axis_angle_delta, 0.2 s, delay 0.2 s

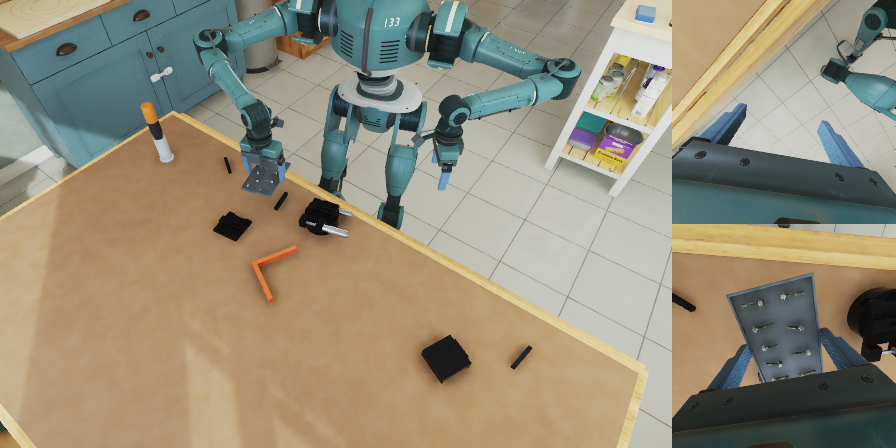R 478 -196 117, -1 0 -100, 0 100 0, 96. L 351 289 163, 0 0 -100, -94 -34 0, 100. Base. Camera 1292 310 1019, -60 -21 -77, -33 94 0

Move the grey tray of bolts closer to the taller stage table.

right position: 0.0 0.0 0.3; gripper: 8.6
left position: 0.0 0.0 0.0; rotation: -0.46 -0.89 -0.02 0.1
base: 1.9 5.0 -12.1
